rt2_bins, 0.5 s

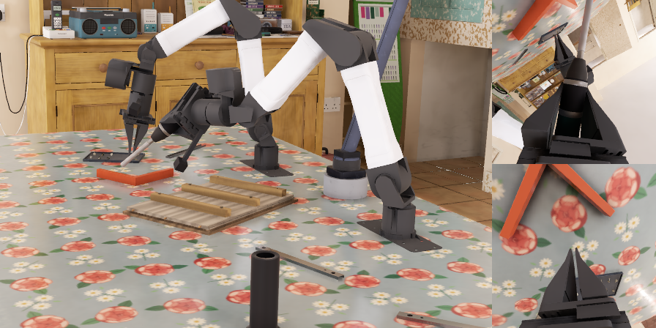R 402 -357 54, 20 -1 -98, 95 -23 19, 6. L 370 -162 150, 23 -97 -11, 72 9 69, 34. Camera 938 1542 473, -40 -89 -22, -92 40 2

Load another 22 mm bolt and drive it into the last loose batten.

0 115 59 125 128 146 92 228 48 96 121 122 76 74 172
